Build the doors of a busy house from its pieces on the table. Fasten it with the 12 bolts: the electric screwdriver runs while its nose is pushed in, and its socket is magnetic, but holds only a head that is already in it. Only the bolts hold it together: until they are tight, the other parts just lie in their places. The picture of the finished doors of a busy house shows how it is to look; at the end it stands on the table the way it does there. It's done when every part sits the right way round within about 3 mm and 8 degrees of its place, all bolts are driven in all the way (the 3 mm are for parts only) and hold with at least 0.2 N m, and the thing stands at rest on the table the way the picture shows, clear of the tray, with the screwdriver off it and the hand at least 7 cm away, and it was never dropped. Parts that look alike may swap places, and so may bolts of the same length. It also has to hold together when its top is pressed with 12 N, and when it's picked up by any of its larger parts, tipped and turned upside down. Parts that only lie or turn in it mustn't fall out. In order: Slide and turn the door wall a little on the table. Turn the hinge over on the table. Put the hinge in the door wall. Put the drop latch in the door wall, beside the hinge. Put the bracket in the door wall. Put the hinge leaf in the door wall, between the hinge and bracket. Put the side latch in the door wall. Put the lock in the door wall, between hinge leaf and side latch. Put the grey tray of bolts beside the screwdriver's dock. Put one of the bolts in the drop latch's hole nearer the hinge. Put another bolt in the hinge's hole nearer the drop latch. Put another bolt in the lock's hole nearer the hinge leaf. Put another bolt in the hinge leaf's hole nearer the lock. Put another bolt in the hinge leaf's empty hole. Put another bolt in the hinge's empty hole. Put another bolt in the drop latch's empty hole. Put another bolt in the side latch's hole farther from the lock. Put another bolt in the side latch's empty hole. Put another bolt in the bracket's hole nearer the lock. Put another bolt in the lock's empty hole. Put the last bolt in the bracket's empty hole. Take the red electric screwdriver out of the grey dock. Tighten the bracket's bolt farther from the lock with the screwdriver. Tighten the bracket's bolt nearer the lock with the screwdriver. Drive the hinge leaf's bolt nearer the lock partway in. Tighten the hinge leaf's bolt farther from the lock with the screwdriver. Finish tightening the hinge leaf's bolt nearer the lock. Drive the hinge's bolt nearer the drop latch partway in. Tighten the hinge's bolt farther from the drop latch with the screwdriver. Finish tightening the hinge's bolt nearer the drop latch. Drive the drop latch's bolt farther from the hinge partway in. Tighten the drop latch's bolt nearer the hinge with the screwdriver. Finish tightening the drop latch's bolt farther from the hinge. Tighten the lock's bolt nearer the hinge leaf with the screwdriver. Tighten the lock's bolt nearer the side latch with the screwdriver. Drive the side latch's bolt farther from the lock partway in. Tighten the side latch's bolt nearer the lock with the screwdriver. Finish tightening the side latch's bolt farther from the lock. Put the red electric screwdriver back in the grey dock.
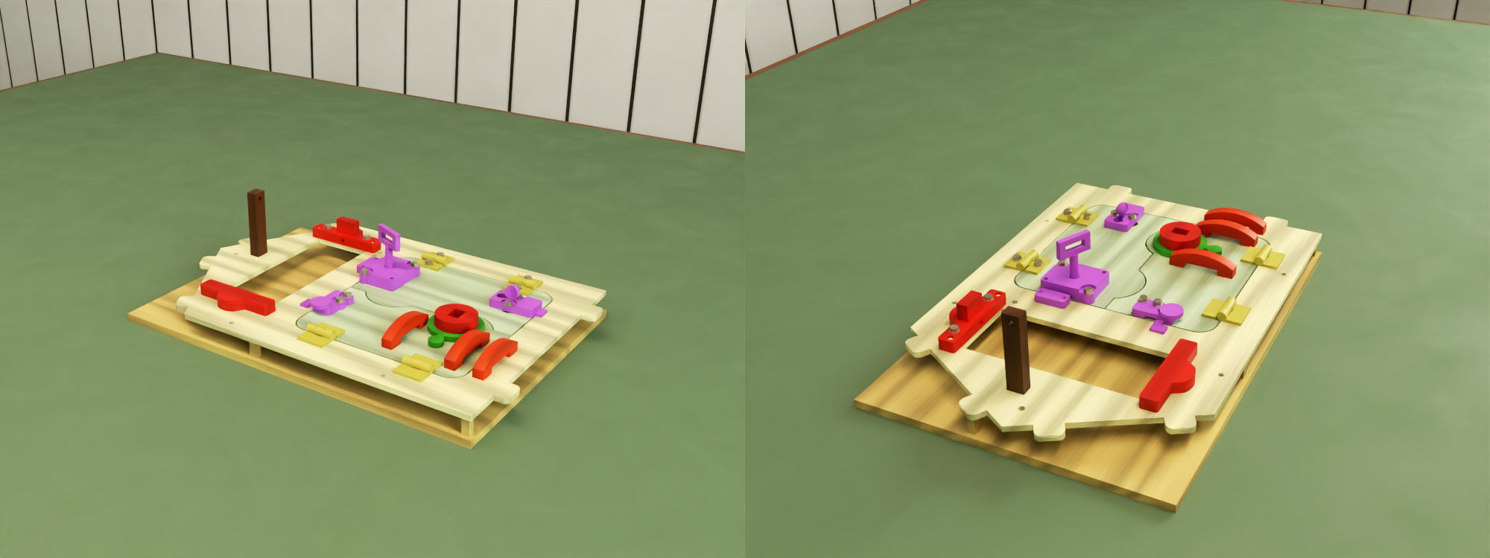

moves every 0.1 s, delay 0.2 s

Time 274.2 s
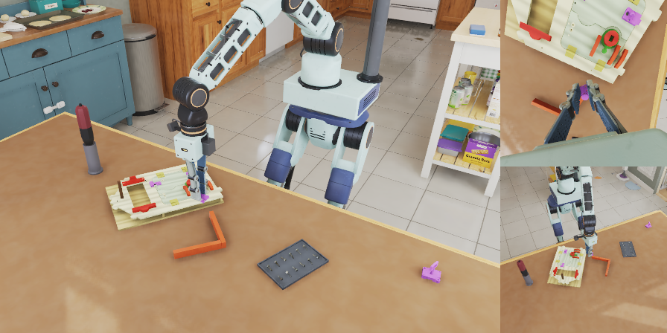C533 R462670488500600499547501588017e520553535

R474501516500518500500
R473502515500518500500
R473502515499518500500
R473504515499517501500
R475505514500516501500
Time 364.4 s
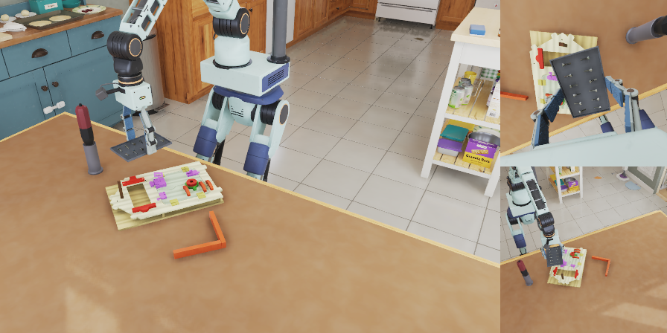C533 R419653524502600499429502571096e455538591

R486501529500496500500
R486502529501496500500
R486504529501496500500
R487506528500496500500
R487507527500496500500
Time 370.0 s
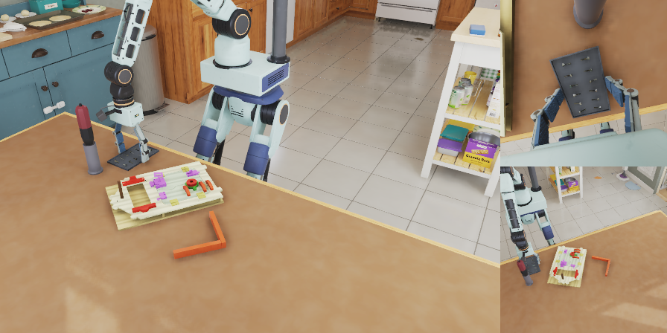C533 R401687563502600500416501553096e435545599

hold
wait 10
R500502501500500500519
hold
hold
hold
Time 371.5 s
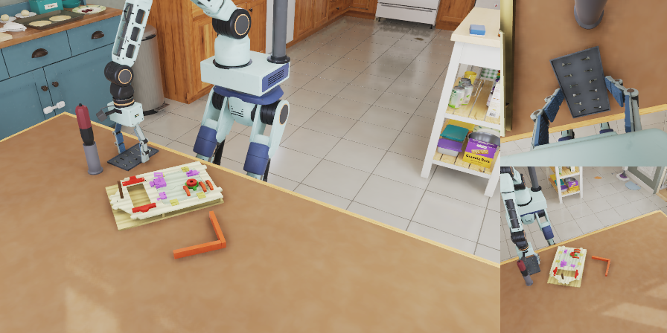C533 R400687563502600500415501553099e434545599

hold
R500497500
R500491500
R499484498
R496479496
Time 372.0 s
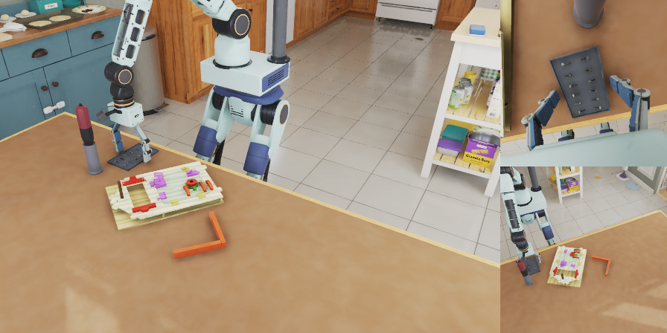C533 R400687563502600500415501553115e434545599

R493478493
R492479491
R492482490
R493486493
R495489495
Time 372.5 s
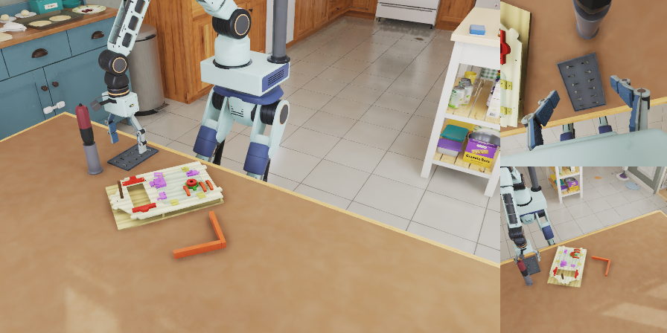C533 R398675560502600500415501553115e438539602

R496491496
R498495497
hold
hold
hold
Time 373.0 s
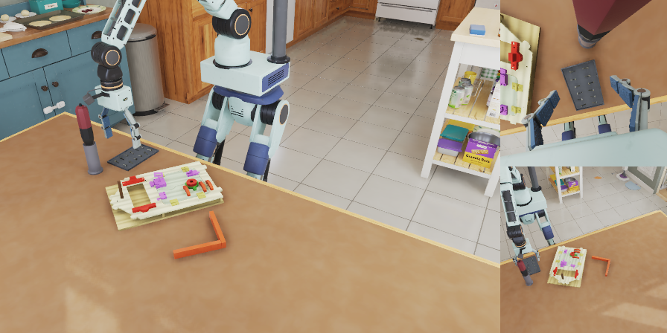C533 R395671558502600500415501553115e438539602

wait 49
R500496500
R500492500
R501491500503498500500
R502492499507495500500
R502495498510492499500
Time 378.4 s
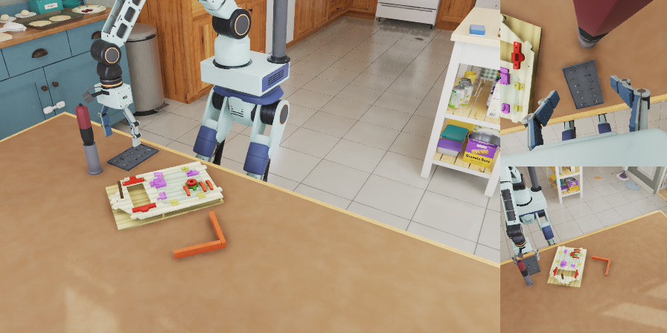C533 R395668558502600501415501553115e439538603

R503496498512490499460
R504498499514489499460
R505498499514488498460
R504500500514488498460
R504500500513488498460
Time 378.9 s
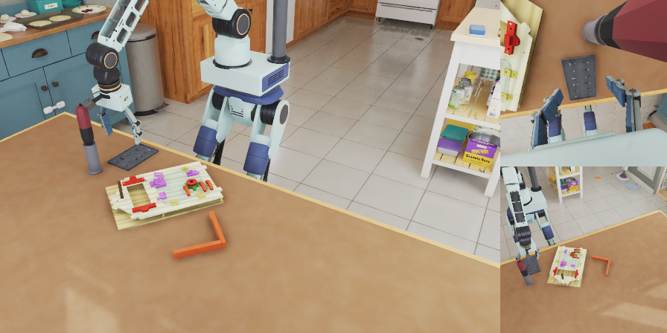C533 R397666557502597522407493537092e441542595

R505501499513488498470
R506501499512487498500
R506502500512487498500
R506502501512487498500
R506502501512486498500
